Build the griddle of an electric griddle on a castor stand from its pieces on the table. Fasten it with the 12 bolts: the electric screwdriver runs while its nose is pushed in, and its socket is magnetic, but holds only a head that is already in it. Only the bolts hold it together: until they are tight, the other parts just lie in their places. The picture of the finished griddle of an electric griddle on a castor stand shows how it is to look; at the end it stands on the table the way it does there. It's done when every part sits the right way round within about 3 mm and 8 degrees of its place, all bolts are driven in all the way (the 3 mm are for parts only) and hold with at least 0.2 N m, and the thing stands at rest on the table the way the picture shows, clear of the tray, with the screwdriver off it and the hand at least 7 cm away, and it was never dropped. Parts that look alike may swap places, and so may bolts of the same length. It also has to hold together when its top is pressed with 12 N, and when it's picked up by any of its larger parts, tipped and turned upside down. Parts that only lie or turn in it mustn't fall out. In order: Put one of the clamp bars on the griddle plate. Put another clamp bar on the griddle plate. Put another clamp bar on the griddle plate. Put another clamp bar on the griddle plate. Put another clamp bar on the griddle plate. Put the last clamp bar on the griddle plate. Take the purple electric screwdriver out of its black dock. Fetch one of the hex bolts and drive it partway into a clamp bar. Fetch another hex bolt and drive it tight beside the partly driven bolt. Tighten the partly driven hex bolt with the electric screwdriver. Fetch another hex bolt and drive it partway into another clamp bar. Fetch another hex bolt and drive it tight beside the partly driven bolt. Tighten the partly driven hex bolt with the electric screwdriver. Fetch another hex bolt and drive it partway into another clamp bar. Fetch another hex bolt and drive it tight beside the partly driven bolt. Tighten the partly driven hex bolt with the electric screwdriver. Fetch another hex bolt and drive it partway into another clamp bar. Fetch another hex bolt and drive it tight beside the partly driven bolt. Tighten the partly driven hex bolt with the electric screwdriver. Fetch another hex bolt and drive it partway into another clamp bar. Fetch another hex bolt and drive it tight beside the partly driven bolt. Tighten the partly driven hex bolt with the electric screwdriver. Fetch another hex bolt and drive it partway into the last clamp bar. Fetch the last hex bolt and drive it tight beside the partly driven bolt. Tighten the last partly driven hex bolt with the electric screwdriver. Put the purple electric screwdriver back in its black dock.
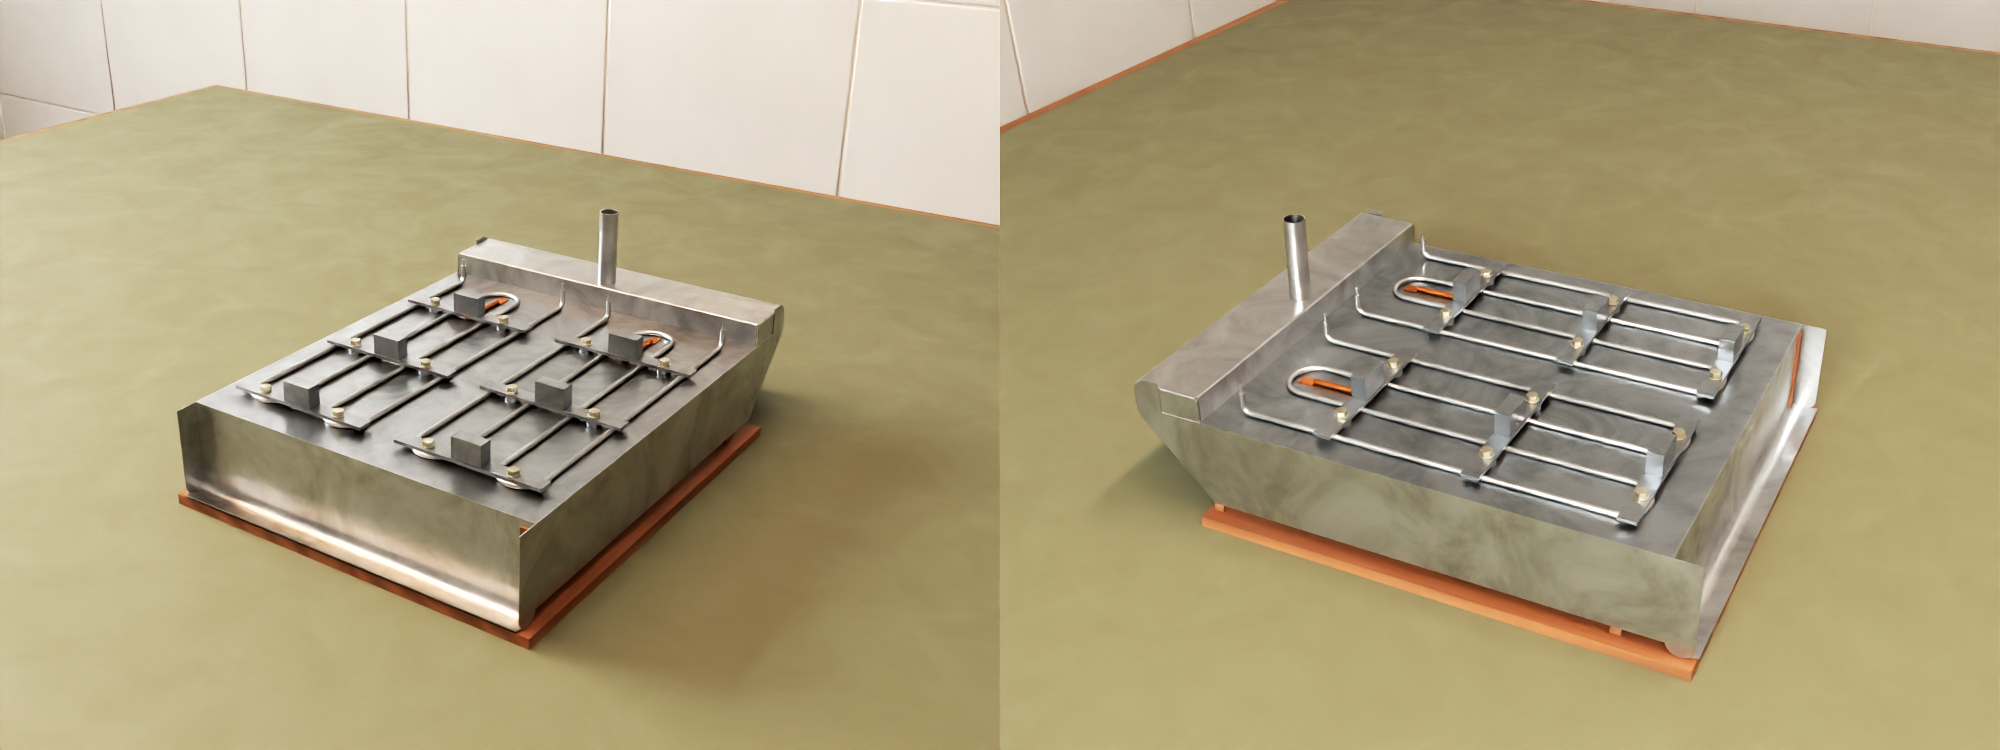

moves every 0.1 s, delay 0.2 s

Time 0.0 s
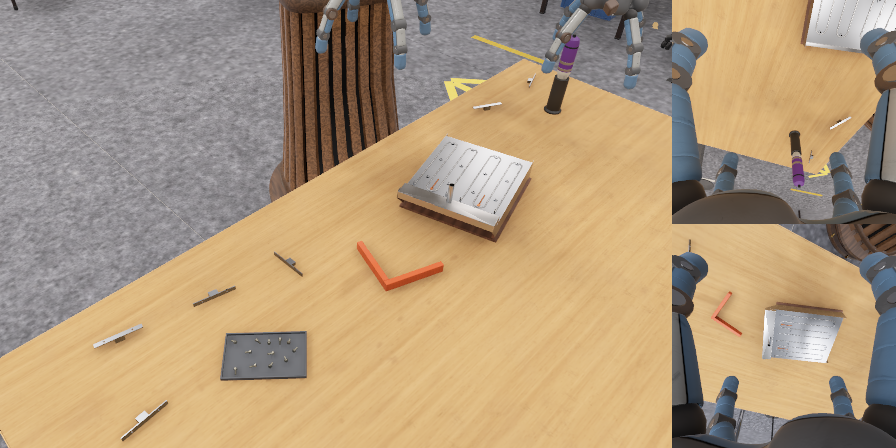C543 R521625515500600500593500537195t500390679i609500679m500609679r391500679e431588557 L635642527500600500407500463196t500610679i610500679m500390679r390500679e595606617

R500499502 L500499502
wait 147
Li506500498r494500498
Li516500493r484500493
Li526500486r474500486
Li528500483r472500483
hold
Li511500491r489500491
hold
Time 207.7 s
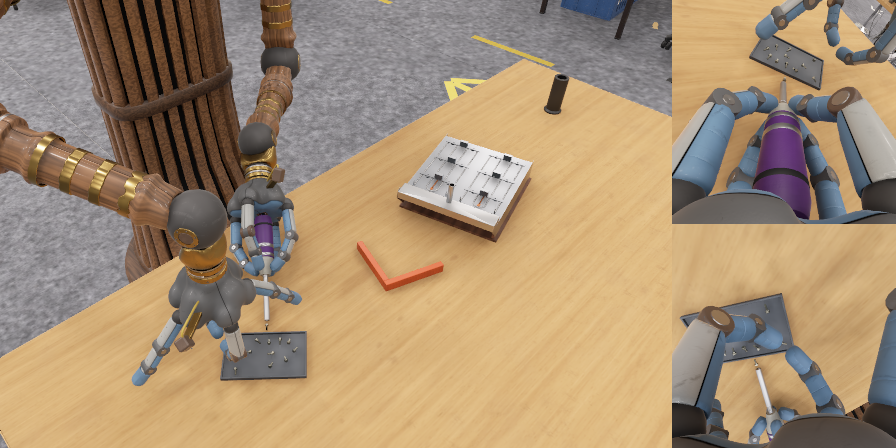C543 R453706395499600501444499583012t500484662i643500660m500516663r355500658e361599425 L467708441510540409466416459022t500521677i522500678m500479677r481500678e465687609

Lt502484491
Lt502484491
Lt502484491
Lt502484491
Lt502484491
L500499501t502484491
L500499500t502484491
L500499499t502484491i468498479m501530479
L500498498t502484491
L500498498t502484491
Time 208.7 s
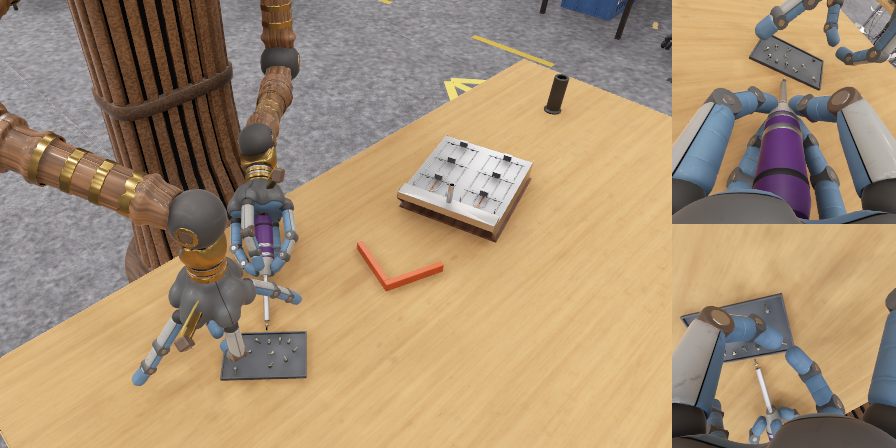C543 R453706395499600501444499583012t500484662i643500660m500516663r355500658e361599425 L467708440510540409465415459022t500521677i522500678m500479677r481500678e465687609

L500498498t502484491
L500499498t502484491
L500499498t502484491
L500499498t502484491
L501499498t502484491
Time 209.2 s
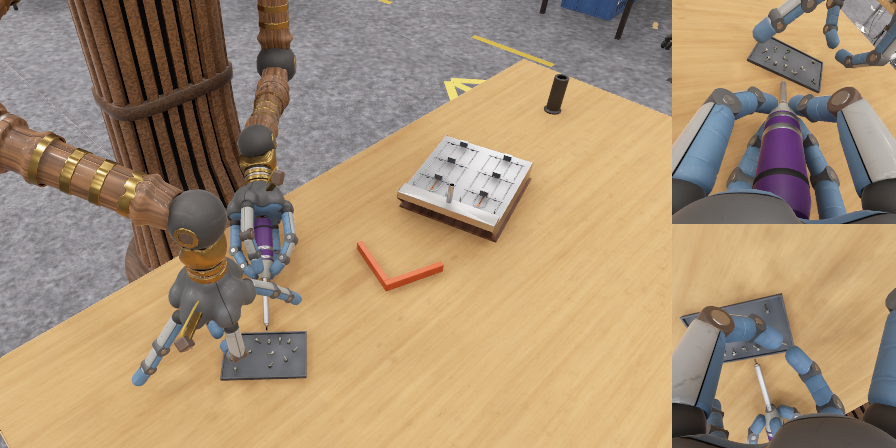C543 R453706395499600501444499583012t500484662i643500660m500516663r355500658e361599425 L467708438510540409466416459022t500521677i522499678m500479677r481500678e462687607

L501499498t502484491
Lt502484491
L500499500t502484491
Lt502484491
L500499500t502484491
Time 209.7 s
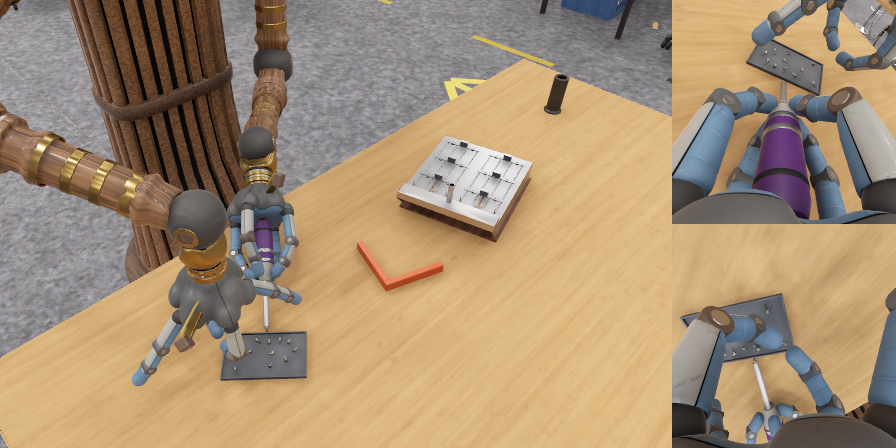C543 R453706395499600501444499583012t500484662i643500660m500516663r355500658e361599425 L467708437510540409466416459022t500521677i522499678m500479677r481500678e460687605

Lt502484491
L500499501501502496500t502484491
L500499501502504490500t502484491
L500499501501502495500t502484491
L500499501500497506500t502484491m501530480
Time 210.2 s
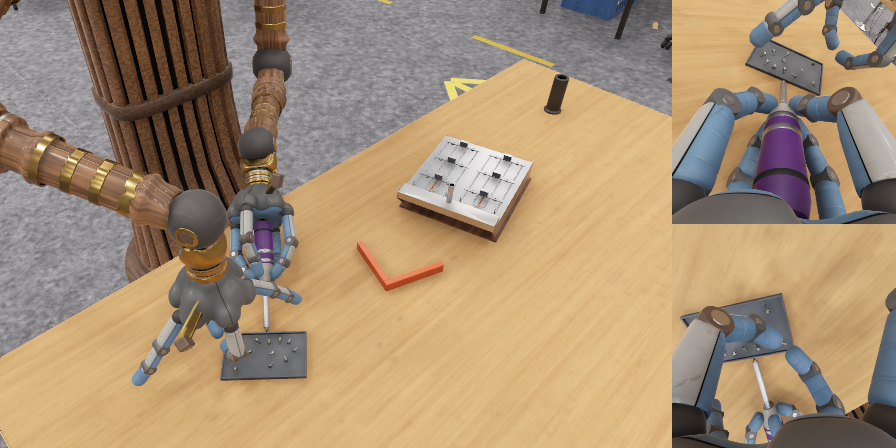C543 R453706395499600501444499583012t500484662i643500660m500516663r355500658e361599425 L467708436510540409461417460022t500521677i522499678m500479677r481500678e459687605

L500499501500494513500t502484491
L500498501500493514500t502484491
L499498501500497506500t502484491
L499499502501503494500t502484491
L499500502501504492500t502484491
